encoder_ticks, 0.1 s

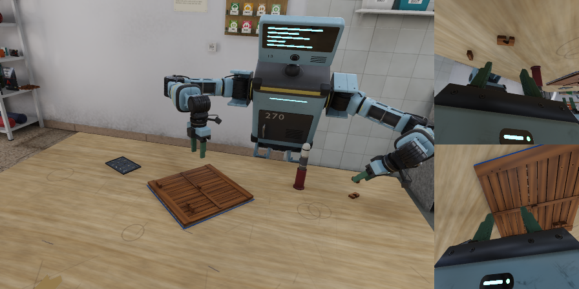R joints 126 64 -94 109 -87 90 -94, 482 -339 134, 0 0 -100, 66 76 0, 58. L joints 93 65 -66 96 116 -98 -111, 423 322 95, -41 -46 -79, 63 -77 12, 61. Torso joints 356. Base. Camera 1491 -34 646, -89 -20 -41, -24 97 4
3483,2774,976,3293,1053,3071,982,58,3109,2785,1301,3145,3372,929,786,61,356,0,0,2048

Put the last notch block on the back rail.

3480,2773,974,3293,1051,3068,982,58,3101,2764,1269,3098,3401,911,810,61,359,0,0,2048
